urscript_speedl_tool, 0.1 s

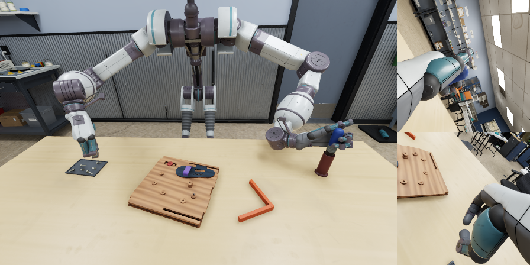R -417 417 546, -1 100 0, 43 1 -90, 2, tips 24 42 134, 27 74 136, 9 54 93. L 488 367 491, 16 -31 -94, -99 0 -17, 0, tips 85 -118 98, 32 -74 114, 7 -64 101. Base. Camera 550, -2 52 85, 100 3 0

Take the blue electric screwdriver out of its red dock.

speedl(in_tool([0.000, 0.000, 0.000, 0.00, 0.00, 0.00]), a=5) # right
rq_move(251) # right
set_thumb([0.000, 0.000, 0.000]) # right
set_index([0.000, 0.000, 0.000]) # right
set_middle([0.000, 0.000, 0.000]) # right
speedl(in_tool([-0.003, -0.011, 0.010, 0.00, 0.00, 0.00]), a=5) # left
rq_move(255) # left
set_thumb([0.000, 0.000, 0.000]) # left
set_index([0.002, 0.013, -0.012]) # left
set_middle([0.000, 0.010, -0.011]) # left
set_base([0.000, 0.000, 0.00])
